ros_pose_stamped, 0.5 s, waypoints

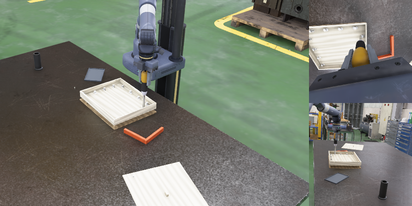R 436 414 183, 1 0 -100, -16 99 0, 36. Base. Camera 1514 1558 1062, -60 -59 -54, -73 68 5
pose: {position: {x: 0.4364, y: 0.4144, z: 0.1835}, orientation: {x: -0.083, y: 0.997, z: 0.000, w: 0.003}}
gripper: {position: 0.0359}
base: {forward: 0.0000, left: 0.0000, turn_left: 0.000}

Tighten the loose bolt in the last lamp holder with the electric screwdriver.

pose: {position: {x: 0.4361, y: 0.4144, z: 0.1813}, orientation: {x: -0.083, y: 0.997, z: 0.000, w: 0.002}}
gripper: {position: 0.0000}
base: {forward: 0.0000, left: -0.0001, turn_left: 0.000}
